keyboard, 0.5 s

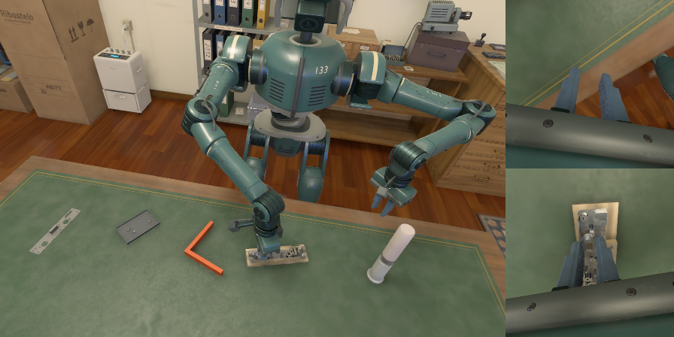R 72 751 459, 1 100 1, -30 -1 95, 16. L 422 664 566, 0 100 1, -50 0 86, 25. Base. Camera 796, 4 68 73, 100 -6 0

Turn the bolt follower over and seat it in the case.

R> f2 s1 x16
